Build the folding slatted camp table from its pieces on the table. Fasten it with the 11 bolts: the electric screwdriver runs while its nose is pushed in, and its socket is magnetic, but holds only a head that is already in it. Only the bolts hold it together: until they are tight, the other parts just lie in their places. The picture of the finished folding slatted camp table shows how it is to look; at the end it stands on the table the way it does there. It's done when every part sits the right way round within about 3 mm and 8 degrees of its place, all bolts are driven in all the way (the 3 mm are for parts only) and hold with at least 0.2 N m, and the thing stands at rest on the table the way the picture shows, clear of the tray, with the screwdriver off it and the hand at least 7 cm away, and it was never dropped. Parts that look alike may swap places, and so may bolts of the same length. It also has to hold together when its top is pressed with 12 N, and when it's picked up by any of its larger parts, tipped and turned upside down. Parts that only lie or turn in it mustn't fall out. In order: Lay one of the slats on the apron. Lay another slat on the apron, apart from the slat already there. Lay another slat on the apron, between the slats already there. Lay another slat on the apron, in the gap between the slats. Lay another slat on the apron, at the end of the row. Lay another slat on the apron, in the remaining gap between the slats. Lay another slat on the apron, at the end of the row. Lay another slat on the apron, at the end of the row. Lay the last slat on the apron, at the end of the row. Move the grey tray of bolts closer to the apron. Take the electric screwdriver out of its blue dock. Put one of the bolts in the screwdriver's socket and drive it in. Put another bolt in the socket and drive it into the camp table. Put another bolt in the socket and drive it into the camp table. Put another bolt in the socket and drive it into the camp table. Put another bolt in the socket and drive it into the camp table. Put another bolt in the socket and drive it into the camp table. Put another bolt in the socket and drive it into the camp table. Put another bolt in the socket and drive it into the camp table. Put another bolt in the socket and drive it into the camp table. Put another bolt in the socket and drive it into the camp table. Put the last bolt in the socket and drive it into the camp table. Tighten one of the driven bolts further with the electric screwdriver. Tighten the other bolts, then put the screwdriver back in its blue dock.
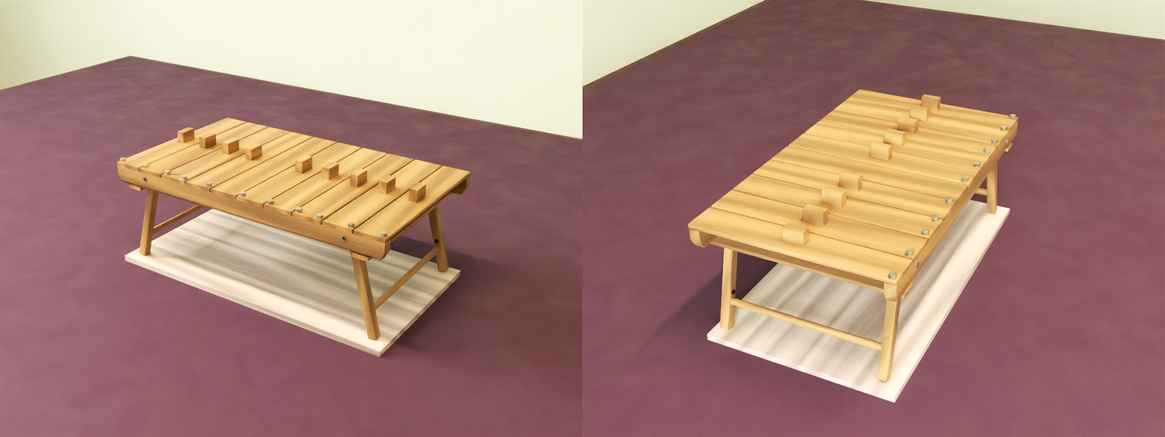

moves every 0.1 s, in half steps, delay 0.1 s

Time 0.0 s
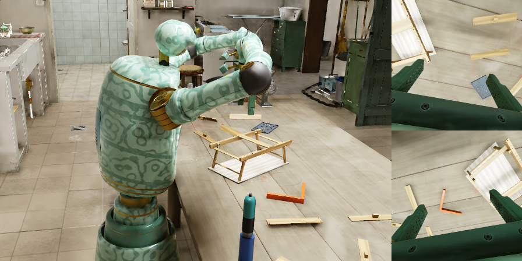C520 R548608610499600499480501598110e545563539 L555615720501600500480500598110e496579758

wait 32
R500502500e499494499 L500502500
hold
Re497484497 Le494486500
Re497478497
Re496474498
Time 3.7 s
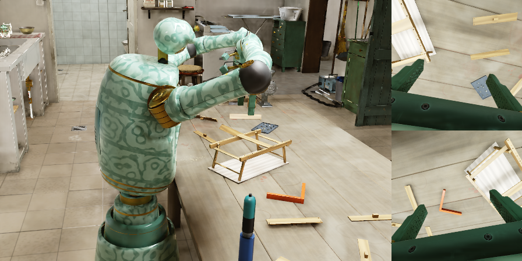C520 R548608611499600499480501598110e544562539 L555615720501600500480500598110e496577758

Re497480497
Re497480497
R500500500e496480498 L500500500
hold
Re497484500 L497498500e496490498
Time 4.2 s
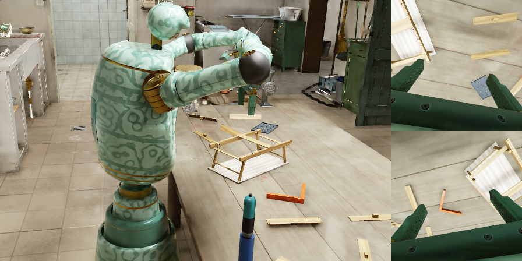C520 R548608611499600499480501598110e543555539 L555615720501600500480500598110e494572758

R500496500
L499494499
hold
hold
hold
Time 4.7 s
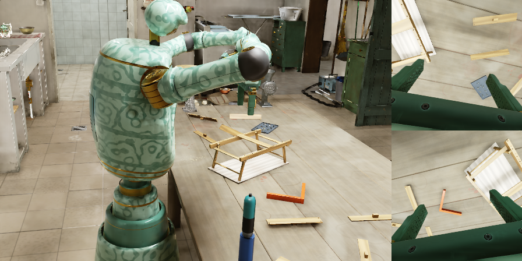C520 R548608610499600499480501598110e543553539 L555615720501600500480500598110e493570757

hold
hold
hold
hold
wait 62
R499500490
